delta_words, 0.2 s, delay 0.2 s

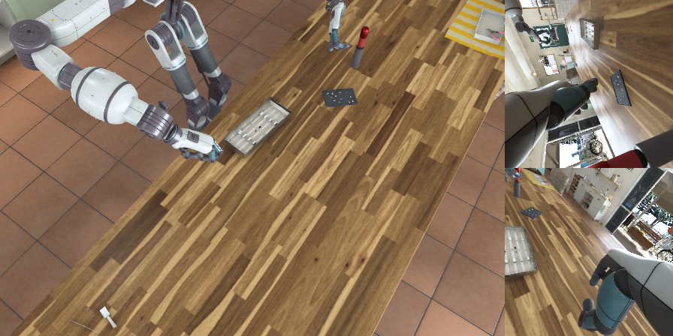R -169 1185 745, 0 100 0, 100 0 -8, 17, tips 25 32 133, 26 85 135, 9 55 93. L 447 1280 1423, 73 45 -52, 59 -3 80, 0, tips 84 -118 99, 33 -100 130, 7 -105 138. Base. Camera 1469, 0 86 51, 100 0 0

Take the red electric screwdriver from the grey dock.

R right 0t500500500i500500500m500499500 L right 23 down 9 away 20 tipnear 1 ccw 4 tipright 2i500500500m500500500 B500500500
